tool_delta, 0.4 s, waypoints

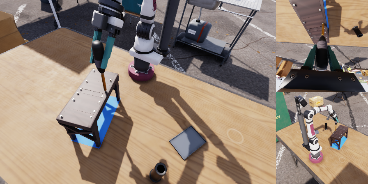R -107 282 360, -26 87 -42, 85 0 -53, 35. Camera 619, 5 76 65, 100 -7 0

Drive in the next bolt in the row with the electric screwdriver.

R503500506500499501466
